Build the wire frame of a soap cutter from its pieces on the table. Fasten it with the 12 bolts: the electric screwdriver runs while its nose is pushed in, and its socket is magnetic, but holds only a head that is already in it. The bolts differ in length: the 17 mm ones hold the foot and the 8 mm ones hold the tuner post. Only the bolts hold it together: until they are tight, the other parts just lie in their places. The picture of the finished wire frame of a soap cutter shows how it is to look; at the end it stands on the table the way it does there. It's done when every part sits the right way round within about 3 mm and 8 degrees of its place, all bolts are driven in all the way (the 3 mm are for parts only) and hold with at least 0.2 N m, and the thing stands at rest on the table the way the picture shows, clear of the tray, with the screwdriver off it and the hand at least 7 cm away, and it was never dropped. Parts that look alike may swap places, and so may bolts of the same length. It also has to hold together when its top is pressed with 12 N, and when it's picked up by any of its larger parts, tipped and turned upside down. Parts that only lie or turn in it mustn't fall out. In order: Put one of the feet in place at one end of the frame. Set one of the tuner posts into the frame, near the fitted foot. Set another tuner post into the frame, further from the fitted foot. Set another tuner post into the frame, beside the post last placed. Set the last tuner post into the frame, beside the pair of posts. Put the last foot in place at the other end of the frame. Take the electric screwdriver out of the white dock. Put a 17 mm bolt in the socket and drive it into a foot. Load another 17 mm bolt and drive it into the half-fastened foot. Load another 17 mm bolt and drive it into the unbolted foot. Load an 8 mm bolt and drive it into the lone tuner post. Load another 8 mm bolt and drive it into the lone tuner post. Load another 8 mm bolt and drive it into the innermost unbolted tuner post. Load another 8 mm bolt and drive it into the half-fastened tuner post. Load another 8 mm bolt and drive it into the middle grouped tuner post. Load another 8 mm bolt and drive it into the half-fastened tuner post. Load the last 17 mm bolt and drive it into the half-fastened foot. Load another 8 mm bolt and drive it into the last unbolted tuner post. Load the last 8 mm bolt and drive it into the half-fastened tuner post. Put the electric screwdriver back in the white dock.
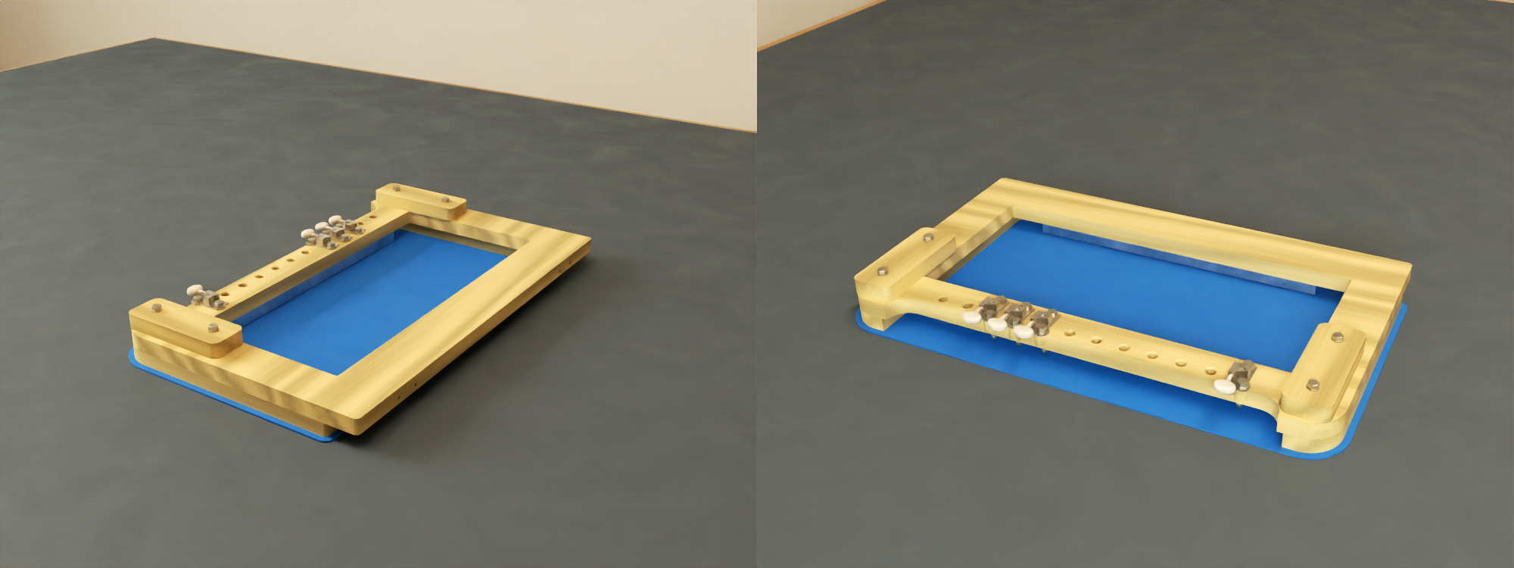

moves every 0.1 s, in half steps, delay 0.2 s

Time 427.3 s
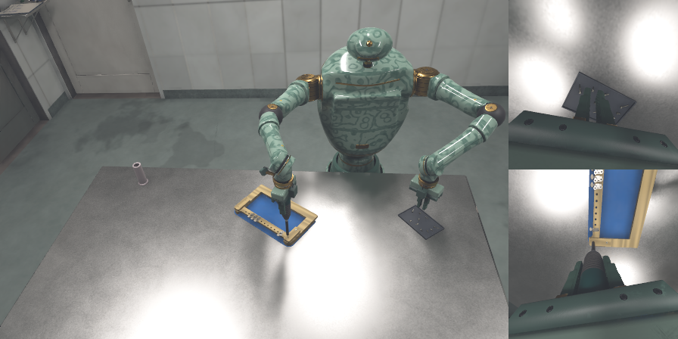C541 R497771499499600501544500590036e490718571 L632809526501600500571500430012e690730560

hold
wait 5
R502498500
R504496501
R502498500
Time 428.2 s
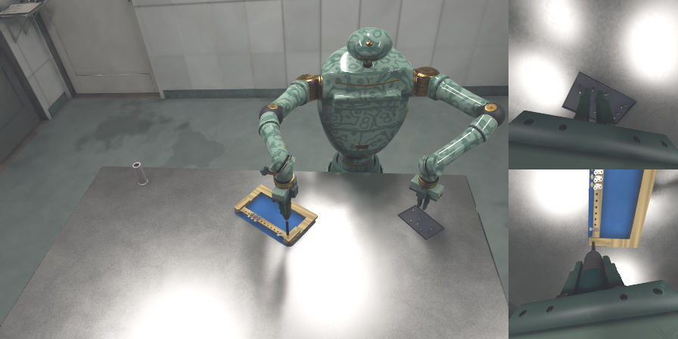C541 R498771499499600501544500590036e490718571 L632809526501600500571500430012e690730560

R500498500
R498496500
R498498502
R499498506
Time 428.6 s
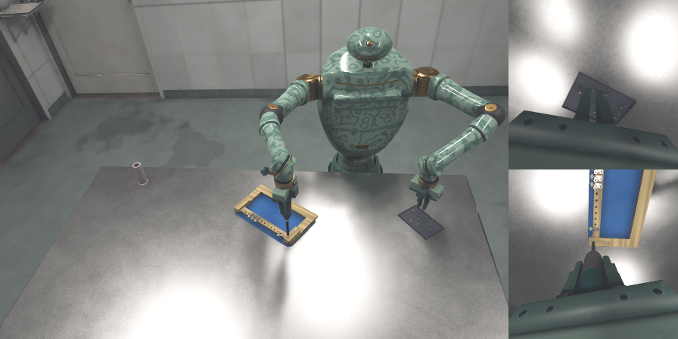C541 R498771499499600501544500590036e491718571 L632809526501600500571500430012e690730560

hold
R503498505
R506496501
R504498499
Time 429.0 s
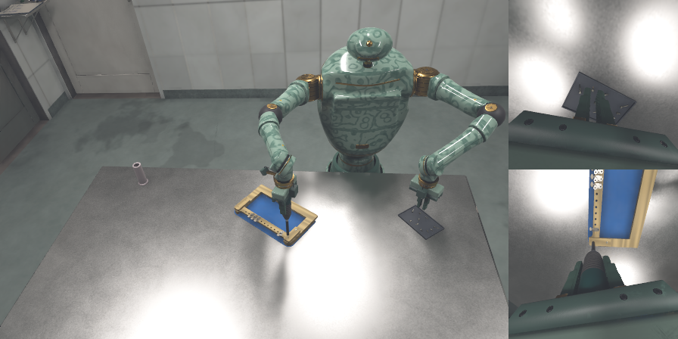C541 R498771499499600500544500590036e490718571 L632809526501600500571500430012e690730560

R501498496
R496498497
R494498499
R495498503
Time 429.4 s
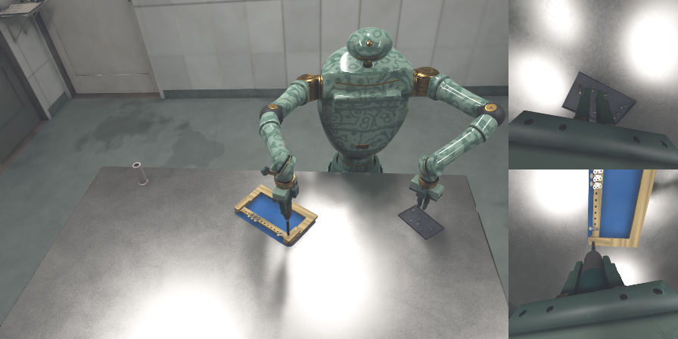C541 R498771499499600501544500590036e491718571 L632809526501600500571500430012e690730560

R497496508
R501496508
R505496507
R508498503
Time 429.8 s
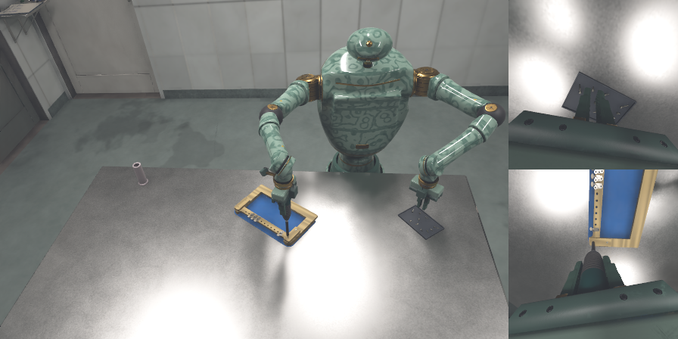C541 R497771499499600501544500590036e490718571 L632809526501600500571500430012e690730560

R507498497
R501498494
R497498495
R498498502
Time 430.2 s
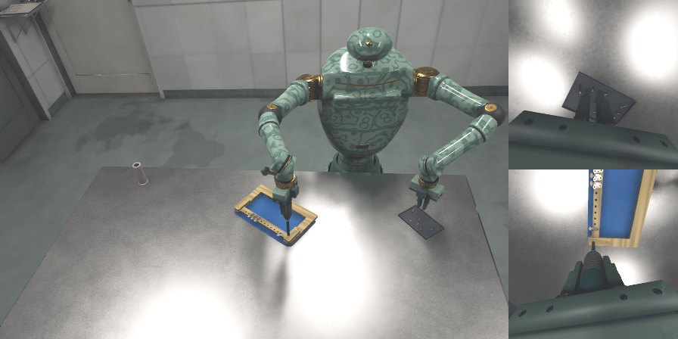C541 R498771499499600500544500590036e490718571 L632809526501600500571500430012e690730560

R499498506
R499498506
hold
hold
